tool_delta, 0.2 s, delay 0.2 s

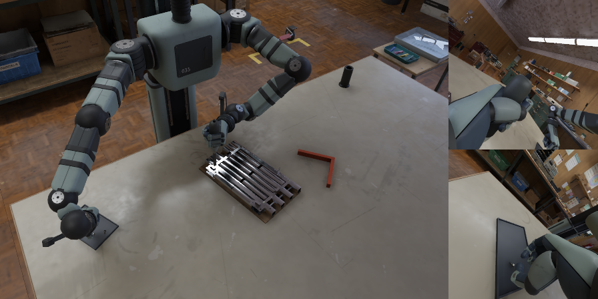R -383 911 560, 0 100 0, -23 0 97, 4, tips 14 27 90, 15 52 92, 5 36 62, -8 34 55. L -69 745 782, -89 -10 -45, -46 8 89, 0, tips 31 -55 86, 16 -28 62, 5 -27 61, -7 -24 56. Base. Camera 939, 1 71 70, 100 -1 0

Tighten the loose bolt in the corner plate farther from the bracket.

R500500500500500500501t500500500i500500500m500500499r500500500 L490480502512499501500t498493495i502491483m500490485r499488488 B500500500
